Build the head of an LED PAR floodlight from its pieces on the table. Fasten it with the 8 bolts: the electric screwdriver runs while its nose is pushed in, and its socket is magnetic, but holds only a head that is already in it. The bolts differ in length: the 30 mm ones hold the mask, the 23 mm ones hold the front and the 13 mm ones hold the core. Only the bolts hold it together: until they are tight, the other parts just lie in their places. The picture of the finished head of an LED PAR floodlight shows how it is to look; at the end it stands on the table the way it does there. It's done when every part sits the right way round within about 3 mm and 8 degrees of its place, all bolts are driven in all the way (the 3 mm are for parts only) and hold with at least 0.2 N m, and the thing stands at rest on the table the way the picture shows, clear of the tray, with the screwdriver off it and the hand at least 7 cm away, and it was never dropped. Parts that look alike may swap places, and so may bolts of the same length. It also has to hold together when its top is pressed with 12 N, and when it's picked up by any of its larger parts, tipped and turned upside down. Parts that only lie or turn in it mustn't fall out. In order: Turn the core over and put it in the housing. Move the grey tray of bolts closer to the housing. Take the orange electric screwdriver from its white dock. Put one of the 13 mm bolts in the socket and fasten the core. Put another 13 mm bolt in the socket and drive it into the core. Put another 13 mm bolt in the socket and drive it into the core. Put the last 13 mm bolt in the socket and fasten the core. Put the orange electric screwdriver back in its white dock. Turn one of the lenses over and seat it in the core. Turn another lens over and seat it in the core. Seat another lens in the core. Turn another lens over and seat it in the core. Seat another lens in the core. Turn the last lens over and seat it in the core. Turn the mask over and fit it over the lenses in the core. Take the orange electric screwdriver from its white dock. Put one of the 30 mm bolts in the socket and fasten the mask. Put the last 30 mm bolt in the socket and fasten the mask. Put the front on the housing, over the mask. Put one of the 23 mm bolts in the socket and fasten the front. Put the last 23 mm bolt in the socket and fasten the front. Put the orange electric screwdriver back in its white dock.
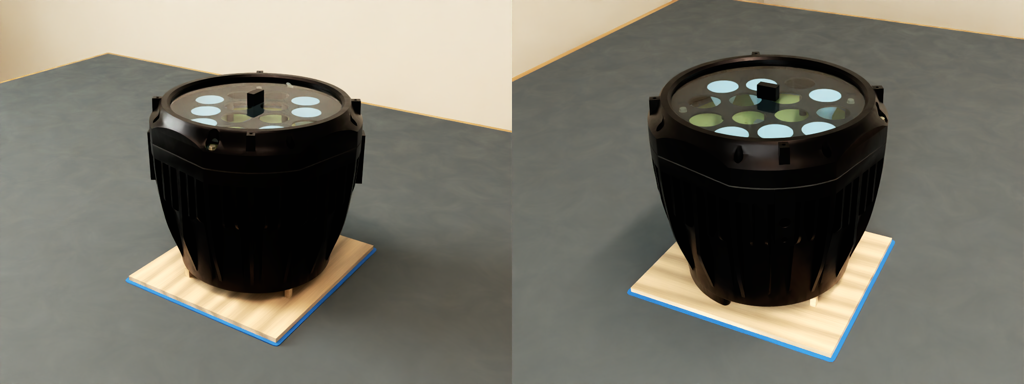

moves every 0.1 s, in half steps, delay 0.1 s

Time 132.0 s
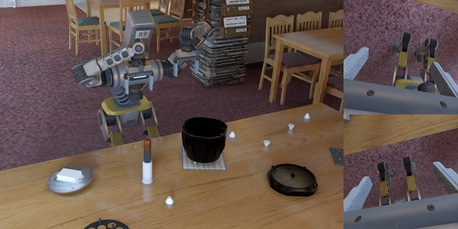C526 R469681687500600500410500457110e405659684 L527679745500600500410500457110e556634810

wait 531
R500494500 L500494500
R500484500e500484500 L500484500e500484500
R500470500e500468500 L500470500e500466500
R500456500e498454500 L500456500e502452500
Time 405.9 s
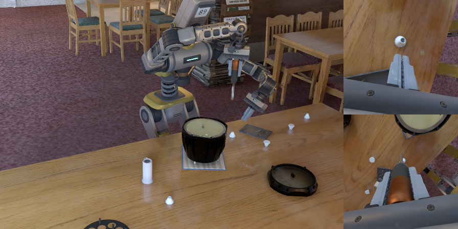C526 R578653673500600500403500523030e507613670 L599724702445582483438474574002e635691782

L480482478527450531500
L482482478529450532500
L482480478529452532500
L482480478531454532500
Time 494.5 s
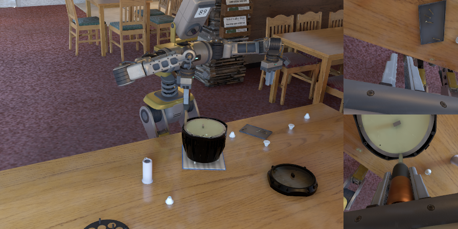C526 R524678653501600500484500401030e456648653 L636689738500600501416500446014e642658806

R500492500
R500490500e500488502
R500486500
R500484502e500484502
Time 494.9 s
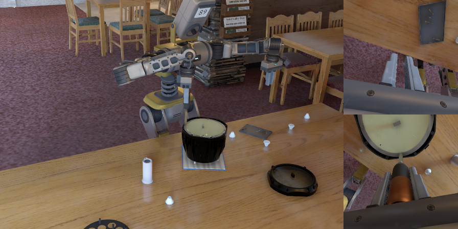C526 R524677653500600501484501401030e456647653 L636689738500600501416500446014e642658806

hold
hold
hold
R500498500
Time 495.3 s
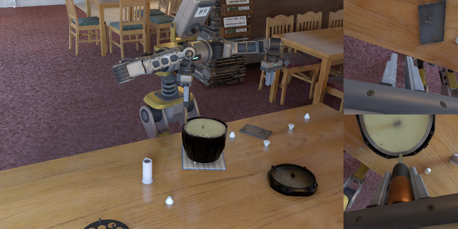C526 R524675654500600501484501401030e456645654 L636689738500600501416500446014e642658806

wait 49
R500494500
R500490500
R498478498500502500500e501484504
R495466495500504500500e499472508
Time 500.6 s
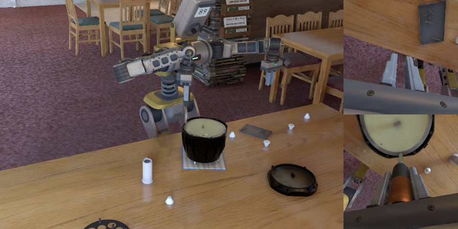C526 R524673653500600501483501401030e456644654 L636689738500600501416500446014e642658806

R485460481500510500500e490468512
R474462463500520500500
R460474444500532500500
R448490429498542500500e469504513
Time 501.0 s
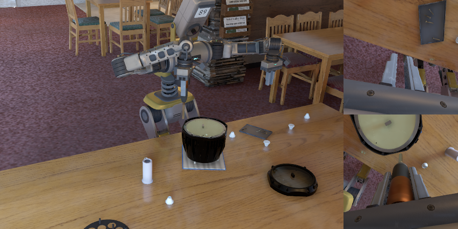C526 R518666646500600501469501405030e453640656 L636689738500600501416500446014e642658806

R441504422498548500500
R440512420500550500500
R438520417500548502500
R436524417500548502500
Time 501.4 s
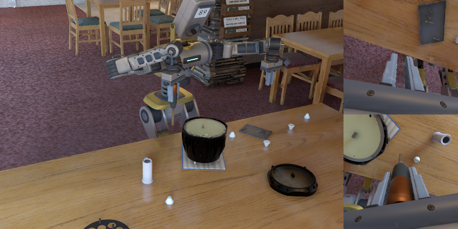C526 R505668628501600501438501422030e446643658 L636689738500600501416500446014e642658806

R438528417500548502500
R440530418498548500500e489508504
R442536420498548500500
R445540425498546500500
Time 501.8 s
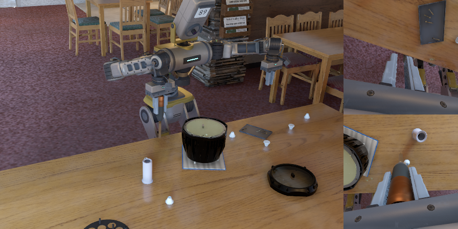C526 R494674613501600500416501445030e444645659 L636689738500600501416500446014e642658806

R453546436500538502500
R465550449500532502500
R478554465498520502500
R487558481498510500500
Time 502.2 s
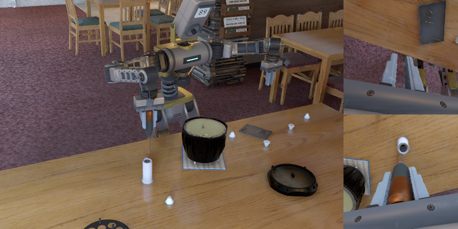C526 R484686599500600500404500471030e445649658 L636689738500600501416500446014e642658806

R493560493498506500500
R496560497
R500558500
R502556502
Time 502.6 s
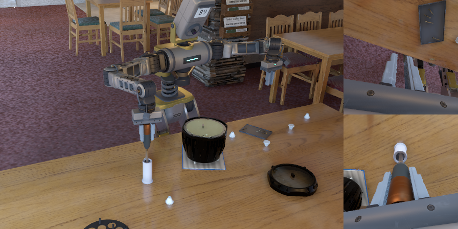C526 R483698598500600500404500474030e443652658 L636689738500600501416500446014e642658806

R500552500
R500546498
R502538498
R502528498
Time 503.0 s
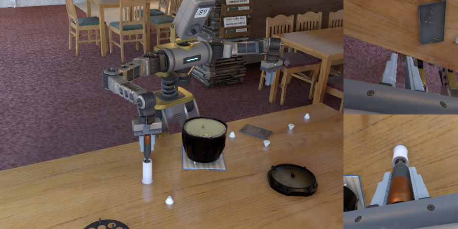C526 R483710598500600500404500473030e443656659 L636689738500600501416500446014e642658806

R502520500
R502512502
R500508502
R500504500
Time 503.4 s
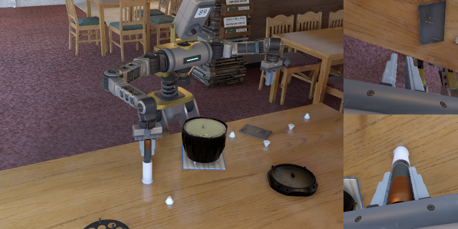C526 R483713598500600500404500473030e443656658 L636689738500600501416500446014e642658806

R500502500
hold
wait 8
R500500498500500500527
hold
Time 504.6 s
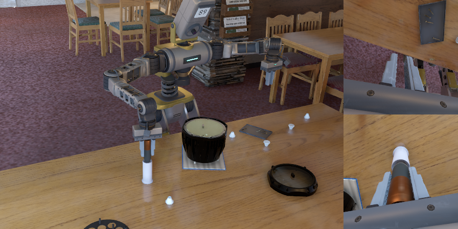C526 R483714598500600500404500473030e443657658 L636689738500600501416500446014e642658806

hold
hold
hold
hold
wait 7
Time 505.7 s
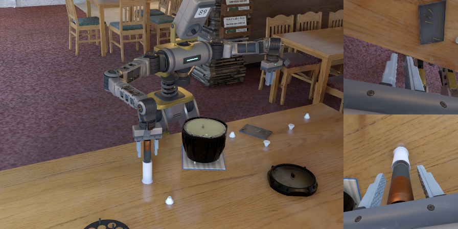C526 R483714598500600500404500473057e443657658 L636689738500600501416500446014e642658806

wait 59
L498502500
R502496502 L493506495
R502490502 L484514487500502500500
R500480500 L473526479
R500472500 L461536468500502500510e505504474
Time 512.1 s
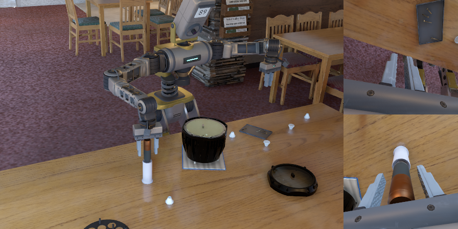C526 R483713598500600500404500473057e443656658 L634691737500600501415500447014e642659805

R502460500 L449546458498504500500
R502452500 L439556454498504500511
R498444500 L438562452500504500500
R498440500 L436560449500504500509
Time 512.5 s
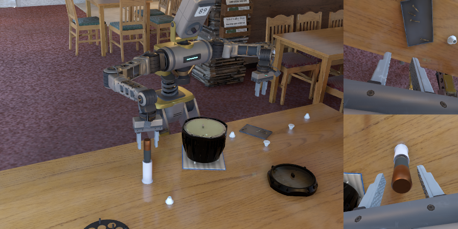C526 R483702598500600500404500473057e443653658 L621704726500600501414500449035e643663793

R500444500 L435558447500506500500
R500454498 L433558447500506502506e493524428
R498466498e509488498 L433560447498504502500
R498478500 L433558447498504500500
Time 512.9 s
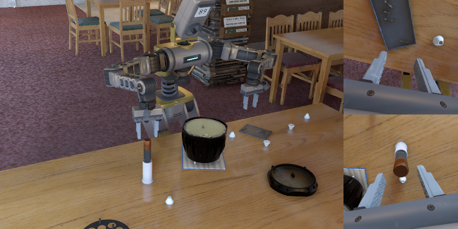C526 R483692598500600500404500473057e444651658 L606717715500600500412500453050e642669777

R500488500 L435556447500504500500
L438556450500504500500
L447556456498504500500
L456552463498504500500
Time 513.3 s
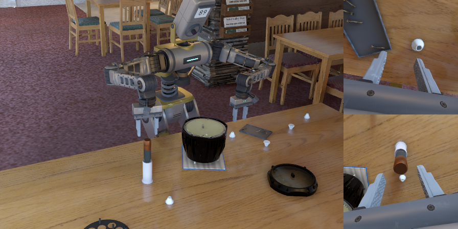C526 R483690598500600500404500473057e445650658 L594727705500600501411501455050e637675765

L468542474
L477532481
L487522492
L496512497
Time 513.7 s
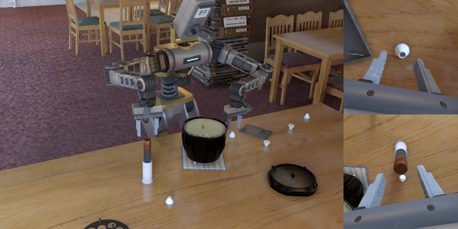C526 R483690598500600500404500473057e445650658 L588736700500600500410501456050e632681757

hold
L500500500500502500500
hold
hold
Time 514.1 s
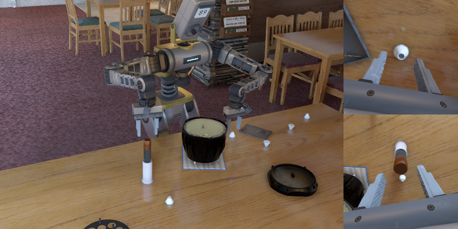C526 R483690598500600500404500473057e445650658 L588737700500600500410500457050e632681757

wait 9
L500506500
L498512500500500500494
L498520500
L498528500
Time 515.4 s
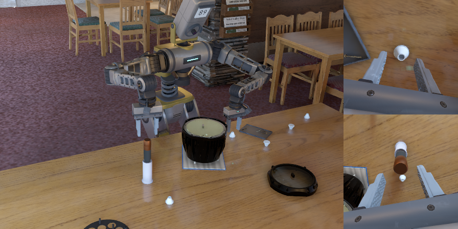C526 R483690598500600500404500473057e445650658 L588738700500600500410500457046e631682757

L498532500
L500530500e498506502
L500522498
L500514498
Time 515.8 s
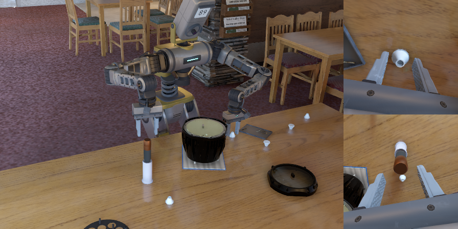C526 R483690598500600500404500473057e445650658 L587744700500600500410500457044e631684757

L500508500
hold
hold
hold
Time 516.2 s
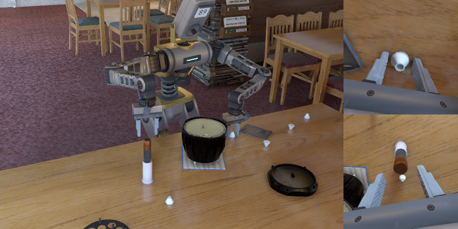C526 R483690598500600500404500473057e445650658 L587746699500600500410500457044e630684757

hold
L502504500500500500491
hold
hold
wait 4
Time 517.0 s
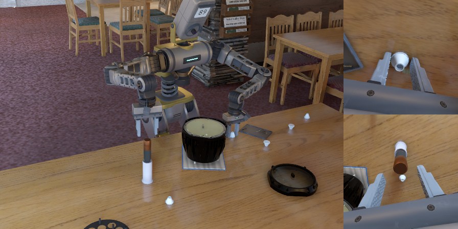C526 R483690598500600500404500473057e445650658 L587746699500600500410500457034e630684757

L502504500500500500497
hold
L500504500500500500490
L500504500500500500490
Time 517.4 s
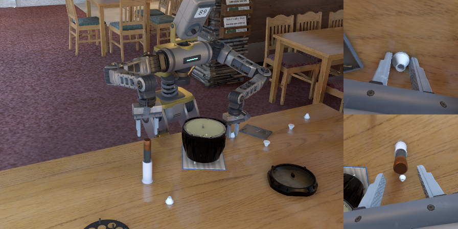C526 R483690598500600500404500473057e445650658 L587746699500600500410500457031e630684757

L502504500500500500490
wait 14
R502500500 L500502500
R507496507503498496500 L500496500
R517492515505498493500 L500488500
R529486530508500487500 L500474500500498500500
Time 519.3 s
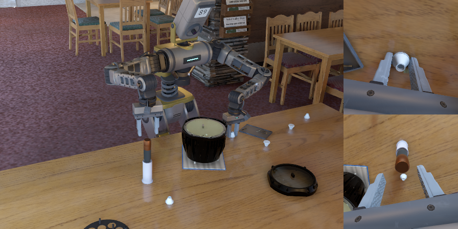C526 R485689600503600502404503473057e444650658 L587745699500600500410500457031e630684757

R544482545514500480500 L498464500502496502500
R558476558519498473500 L496454499502492509500
R571474568522498468497 L494446499505488515500
R576474573523498464507 L490440498510480524500
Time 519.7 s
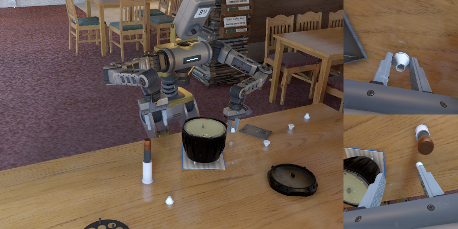C526 R497684612521597514407524474056e443650659 L587735699494600502412496452031e632681757

R579474576525498462500 L487440495512472533500
R581472578525496462500 L485442493515466539500
R583470579525496462491 L483444493516460544500
R583474581527498462500e489506506 L481442490518458544500
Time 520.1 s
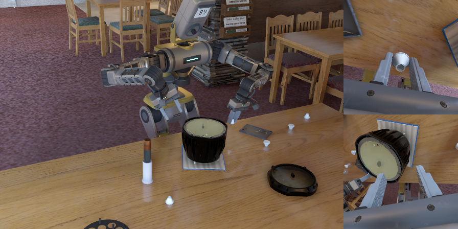C526 R514678628546583531418553478049e440653660 L583723698465594507431480431031e633680759

R585478581528498460500 L484442489518460546500
R585480581526498460500 L484442489518460546500
R583480579526496460500 L484442489518458546500
R581478576526496460500 L484438487516458546500
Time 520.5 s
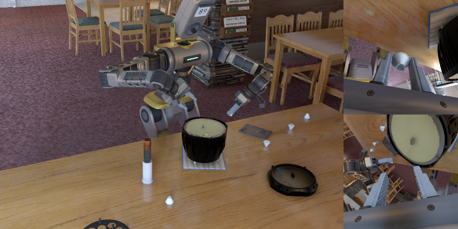C526 R532674646565560547437577489045e439655661 L580710696434575503464472411031e634682762

R581478576526498460500 L486436487516458546500
R581482578528498460500e509512494 L488436486518458546500
R579486578525498462500 L488438486518460546500
R572490571523498466500 L490442486517462542500
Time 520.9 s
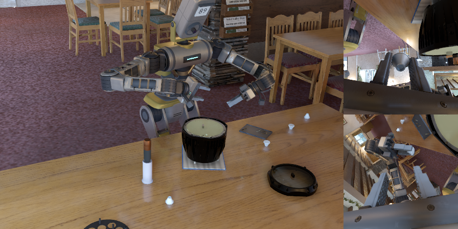C526 R549670662577529557461592505045e441658660 L577696693414550487503479402031e634685769

R565494563520498467500e532550484 L492444486515464539500e510516534
R563494557518498471500 L493440482515462541500
R559496552517498477500 L495438481516460544500
R553496544511500484500e541554489 L497436483516460546500
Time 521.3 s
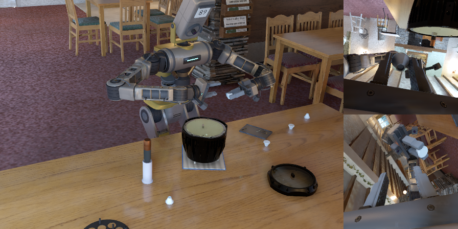C526 R563668675579505561481597517045e449669656 L576683689409525466535497406031e636688776

R542502536506500491500 L499440486514460543500
R533500529e529528495 L501448486513466537500
R526500523 L500456488511472530500
R517500515 L500468492508480524500
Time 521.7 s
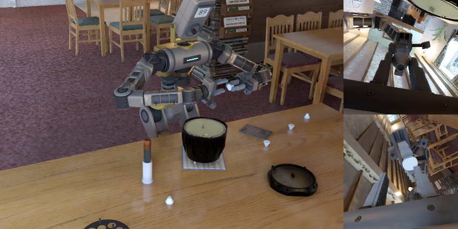C526 R571668682579500561485597520045e456676655 L575671686417505445555519419031e636689784

R511500508e511514498 L499482496505486515500
R506500503 L498490498
L500496500500498502500
hold
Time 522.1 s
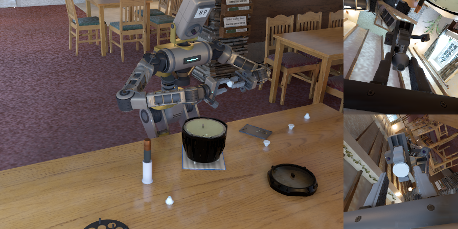C526 R572668683579500561485597520045e457678654 L575668685420500439559525423031e637689785

R500500500
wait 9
R502500502
R505500505
R510500510e510510500
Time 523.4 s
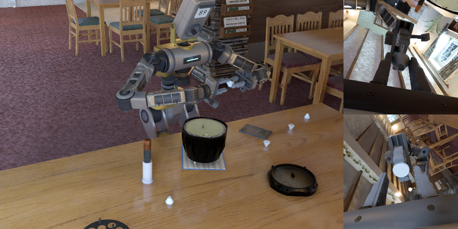C526 R573668683579500561485597520045e458678654 L575668686420500439559525423031e637690785

R516502513
R519502516e522520500
R518500514
R511498508
